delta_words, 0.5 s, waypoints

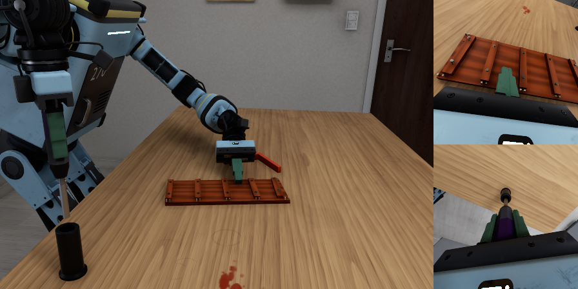R -251 193 548, 1 100 0, 52 -1 -85, 30. L 64 408 912, 6 50 -86, -100 1 -7, 0. Base. Camera 431, 0 32 95, 100 -1 0

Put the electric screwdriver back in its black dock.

R right 1 down 10 near 1 tipaway 0 close 30 L left 1 down 16 away 3 tipaway 2 tipleft 1 open 1
